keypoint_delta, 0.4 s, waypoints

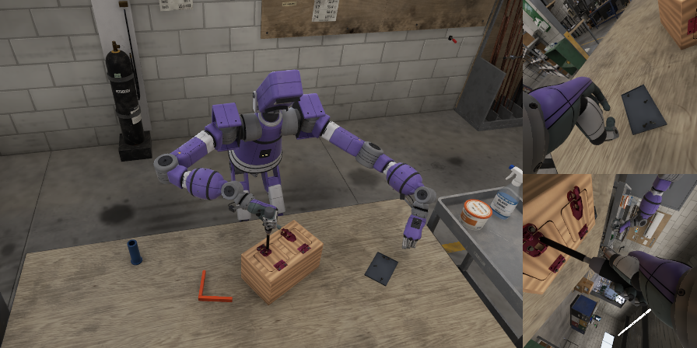R 78 1082 952, 29 32 -90, 94 7 33, 0, tips 65 96 78, 21 30 72, 6 27 61, -11 24 57. L 630 1254 1063, 1 100 0, 41 -1 91, 7, tips 17 -31 107, 18 -62 108, 6 -43 74, -10 -40 66. Base. Camera 1386, 2 64 77, 100 -3 0

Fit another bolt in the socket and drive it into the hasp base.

R500502500500500500500500500t500499502i501500495m499503498r500503494 L500500500502500504498500496t500500500i500500500m500500500r500500500 B500500500
